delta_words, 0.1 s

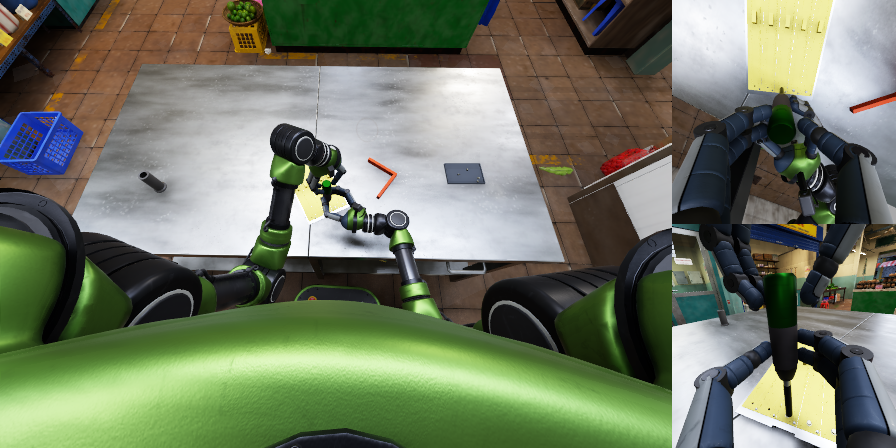R -25 688 365, -73 -2 68, 68 -2 73, 23, tips 0 -20 144, 12 21 146, -12 20 146. L -28 630 373, 1 100 0, 89 -1 46, 29, tips 0 24 144, 12 -21 146, -12 -24 146. Base. Camera 1577, 0 93 36, 100 0 0

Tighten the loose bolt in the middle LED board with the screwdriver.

R down 2 near 1 tipaway 0 close 15t500517493i500486495m500484494 L right 0 close 25t500469485i500522491m500525491 B500500500
